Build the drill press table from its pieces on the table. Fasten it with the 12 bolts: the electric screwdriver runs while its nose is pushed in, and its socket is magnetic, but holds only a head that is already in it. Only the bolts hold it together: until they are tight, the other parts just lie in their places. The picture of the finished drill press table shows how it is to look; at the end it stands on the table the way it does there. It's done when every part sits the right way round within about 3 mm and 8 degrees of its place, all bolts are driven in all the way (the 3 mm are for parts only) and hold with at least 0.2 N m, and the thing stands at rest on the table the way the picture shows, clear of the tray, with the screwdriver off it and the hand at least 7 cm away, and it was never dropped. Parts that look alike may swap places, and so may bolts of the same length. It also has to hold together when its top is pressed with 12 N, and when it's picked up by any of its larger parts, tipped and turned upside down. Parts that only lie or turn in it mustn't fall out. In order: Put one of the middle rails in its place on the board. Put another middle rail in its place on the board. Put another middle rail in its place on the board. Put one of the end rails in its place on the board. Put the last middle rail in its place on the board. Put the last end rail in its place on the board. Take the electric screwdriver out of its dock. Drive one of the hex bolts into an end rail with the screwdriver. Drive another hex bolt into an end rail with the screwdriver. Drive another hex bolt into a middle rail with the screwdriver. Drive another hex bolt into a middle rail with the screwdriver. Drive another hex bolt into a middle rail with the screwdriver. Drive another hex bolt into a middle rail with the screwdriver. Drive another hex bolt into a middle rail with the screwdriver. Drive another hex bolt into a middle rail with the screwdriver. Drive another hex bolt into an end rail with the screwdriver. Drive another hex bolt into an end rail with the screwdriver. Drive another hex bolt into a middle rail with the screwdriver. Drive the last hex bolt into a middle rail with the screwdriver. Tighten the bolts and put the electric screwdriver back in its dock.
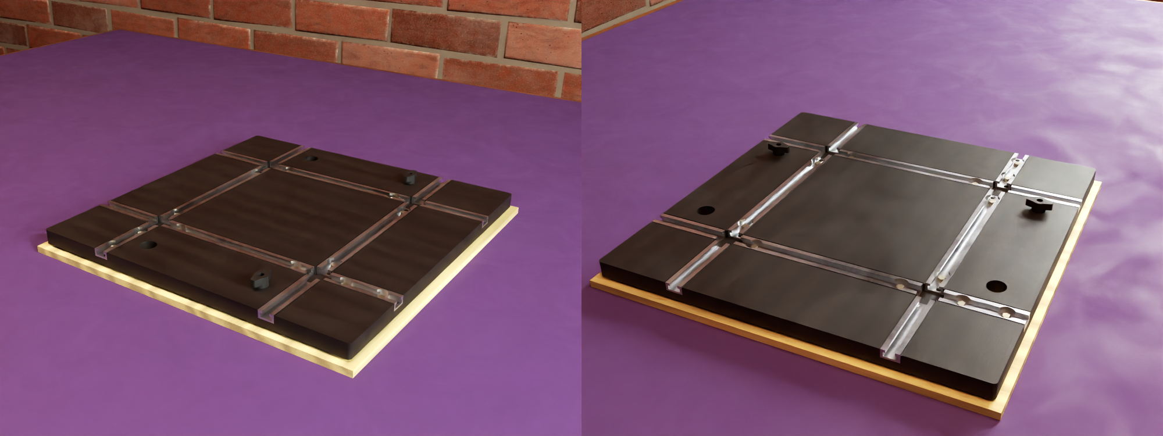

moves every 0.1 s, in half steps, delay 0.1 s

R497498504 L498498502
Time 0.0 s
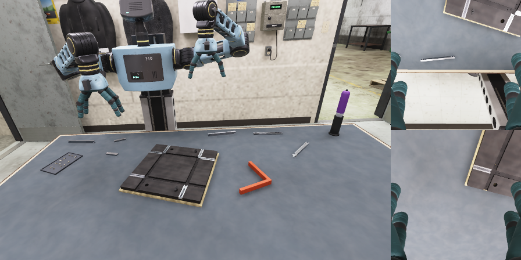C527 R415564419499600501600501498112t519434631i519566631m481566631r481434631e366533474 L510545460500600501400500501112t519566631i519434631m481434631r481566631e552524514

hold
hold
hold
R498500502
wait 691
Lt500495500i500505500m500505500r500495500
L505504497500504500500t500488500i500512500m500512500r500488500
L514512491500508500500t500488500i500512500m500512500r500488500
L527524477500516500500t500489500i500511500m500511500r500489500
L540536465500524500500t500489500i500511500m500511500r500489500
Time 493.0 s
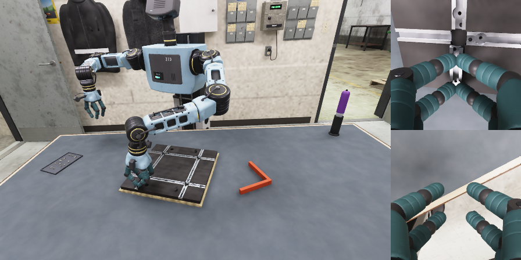C527 R364601506501600499414501551022t519480631i519519631m481520631r481481631e353543581 L443627400486599505595515473000t518507629i519493628m481493629r481507628e518561430

L506498499
L504498499497500495500
L502498502497500487500
L500500502494500480500
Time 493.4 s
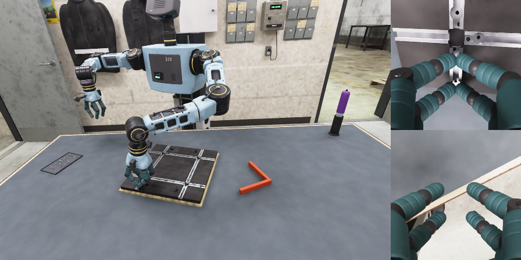C527 R364601506501600499414501551022t519480631i519519631m481520631r481481631e353543581 L443627400488599505595513473000t518507629i519493628m481493629r481507628e518561430

L498502502494500478500
L498502502493500482500
L499504504
L500504502
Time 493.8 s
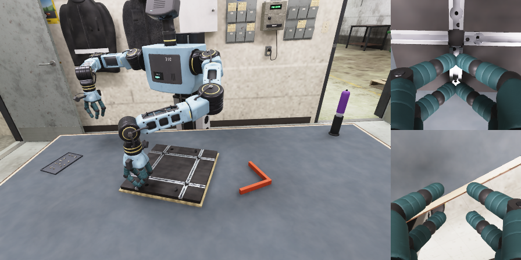C527 R364601506501600499414501551022t519480631i519519631m481520631r481481631e353543581 L443627400499600502596501473000t518507629i519493628m481493629r481507628e513560430

L502504502
hold
hold
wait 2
L502500500
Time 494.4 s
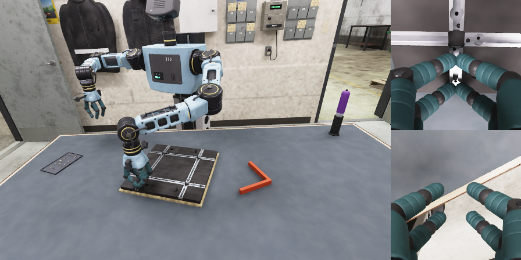C527 R364601506501600499414501551022t519480631i519519631m481520631r481481631e353543581 L443628400500600501596500473000t518507629i519493628m481493629r481507628e512561430

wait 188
Lt500495497i500511494m500512494r500489494
Lt500503500i500500499m500501499r500499499
Lt500511502i500490502m500490502r500510502
Lt500512503i500487503m500487503r500513503
Lt500513503m500487503r500513503
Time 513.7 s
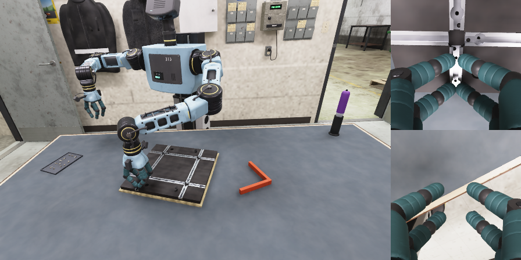C527 R364601506501600499414501551022t519480631i519519631m481520631r481481631e353543581 L443628400500600501596500473006t518512629i519489629m481491629r481510629e512561430

Lt500510502m500489502r500511502
Lm500491502r500508502
Lt500506501m500492501
Lt500504501m500494501
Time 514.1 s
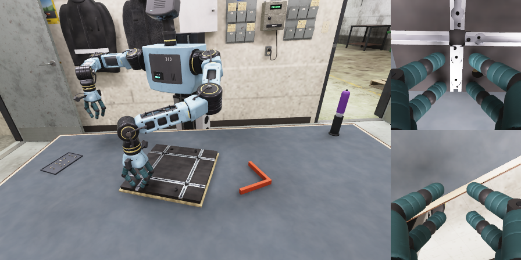C527 R364601506501600499414501551022t519480631i519519631m481520631r481481631e353543581 L443627400500600501596500473024t518521631i519481631m481481631r481520631e511560430

L504502501t500497499i500505498m500504499r500497499
L504494501t500492498i500511497m500512497r500490497
L504482501t500487496i500516494m500519494r500484494
L502468500t500500501i500496501m500498501r500502501
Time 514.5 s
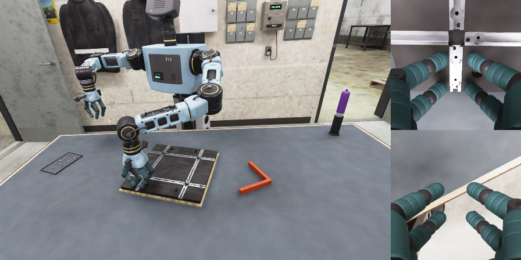C527 R364601506501600499414501551022t519480631i519519631m481520631r481481631e353543581 L443627400500600501596500473014t518517630i519487629m481485629r481515629e512560430

L502456502
L502452502
L502452500
L502460498
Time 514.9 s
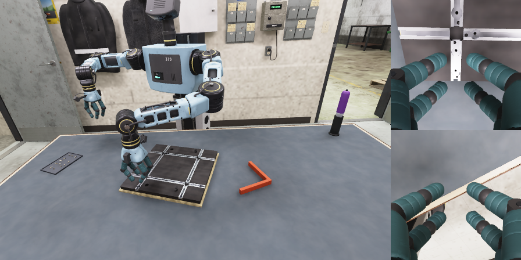C527 R364601506501600499414501551022t519480631i519519631m481520631r481481631e353543581 L443620400500600501596501473020t518519631i519482630m481482631r481518631e513558430

L502468500
L502480502
hold
hold
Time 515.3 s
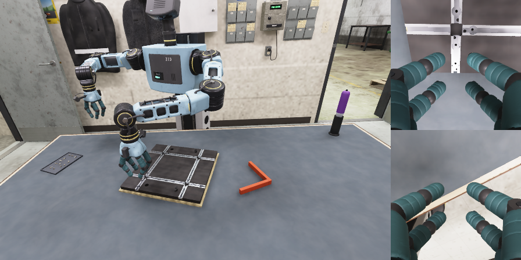C527 R364601506501600499414501551022t519480631i519519631m481520631r481481631e353543581 L443616400500600501596500473022t518519631i519481631m481481631r481519631e513556429

L502498500
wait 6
R502494500 L502496500e496490499
R502482500e498484498 L502482500e496478499
R502464500e498468498 L502464500e496460499
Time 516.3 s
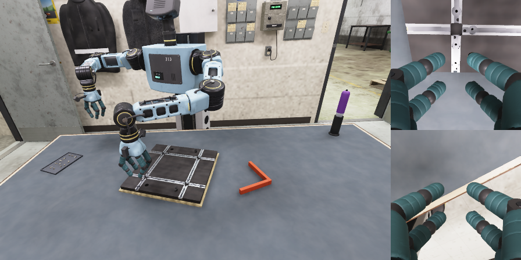C527 R364600506501600499414501551022t519480631i519519631m481520631r481481631e353543581 L443615400500600501596500473022t518519631i519481631m481481631r481519631e513556429

R502448502e498450498 L502448502e496446499
R504434503e498436498 L504434503e496434499
R504428503e498428498 L504428503e496428501
R502426500e498428498 L502426500e496426501
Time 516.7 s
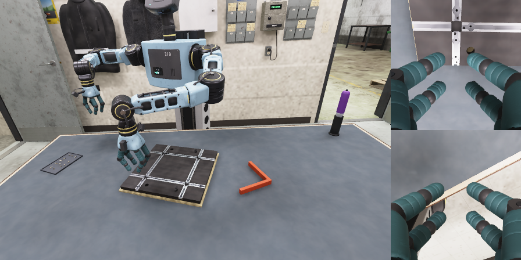C527 R364593506501600499414501551022t519480631i519519631m481520631r481481631e353536581 L443608400500600501596500473022t518519631i519481631m481481631r481519631e513548429

R502434500e499434496 L502434500e495434503
R502448500e499448496 L502448500e495448503
R502468500 L502468502
R502484502
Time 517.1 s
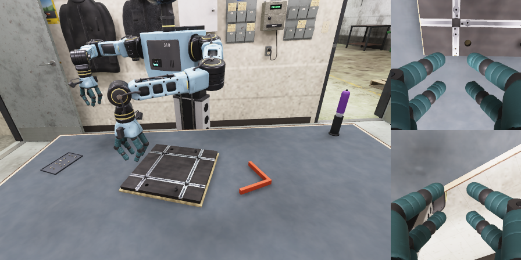C527 R364582506501600499414501551022t519480631i519519631m481520631r481481631e353524581 L443597400500600501596500473022t518519631i519481631m481481631r481519631e513537428

hold
L502496500
hold
hold
hold
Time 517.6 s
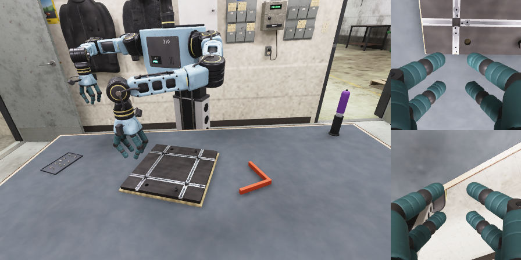C527 R364580506501600499414501551022t519480631i519519631m481520631r481481631e353523581 L443595400500600501596500473022t518519631i519481631m481481631r481519631e513535429

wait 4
B500501502
B499505509
B498511520
B497518532
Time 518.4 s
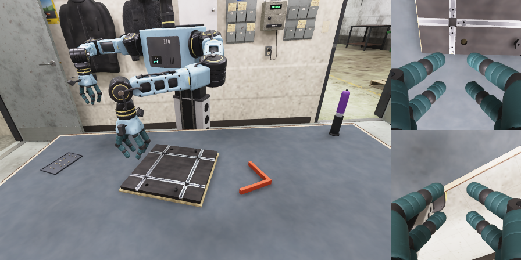C527 R365580504501600499413501549022t519480631i519519631m481520631r481481631e353523580 L446595399500600501597500475022t518519631i519481631m481481631r481519631e515535429

B496523543
B495528552
B494533560
B493537567
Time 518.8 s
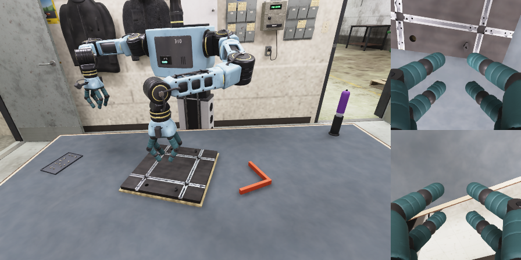C527 R382580485501600499407501537022t519480631i519519631m481520631r481481631e358523561 L477595392500600501599500489022t518519631i519481631m481481631r481519631e538535431

B492539573
B492541576
B492542578
B491542578
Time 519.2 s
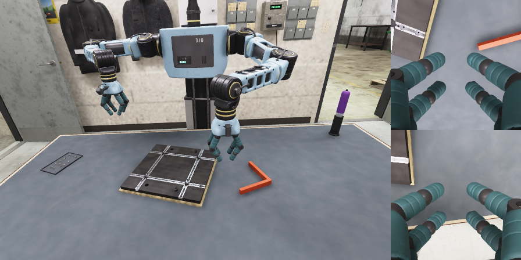C527 R414580460501600500401501516022t519480631i519519631m481520631r481481631e373523530 L526595391500600501599500511022t518519631i519481631m481481631r481519631e576535442

B491541577
B492540573
B493537568
B494533561
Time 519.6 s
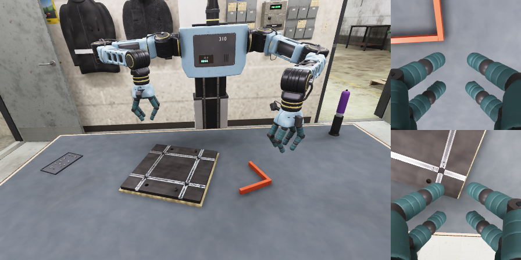C527 R451580443501600500400501493022t519480631i519519631m481520631r481481631e396522501 L577595401499600501594501533022t518519631i519481631m481481631r481519631e614535462

B495528553
B496524543
B497518533
B498512523
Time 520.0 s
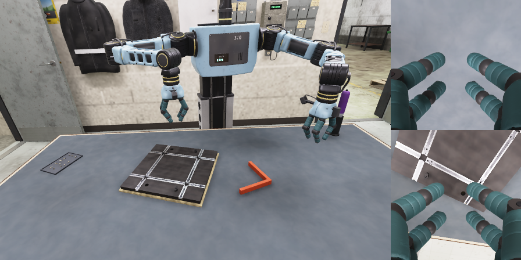C527 R478580437501600500402501478022t519480631i519519631m481520631r481481631e416523484 L608595414499600500588501547022t518519631i519481631m481481631r481519631e637535481

B499506511
hold
hold
hold
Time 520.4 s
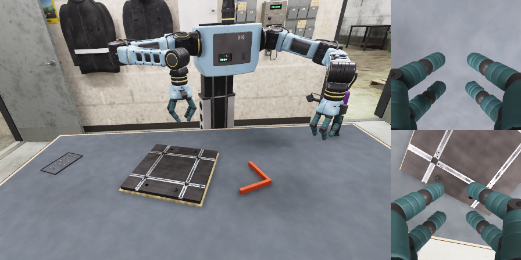C527 R483580436501600500403501475022t519480631i519519631m481520631r481481631e422523480 L614595417499600500587501549022t518519631i519481631m481481631r481519631e643535487

hold
hold
hold
hold
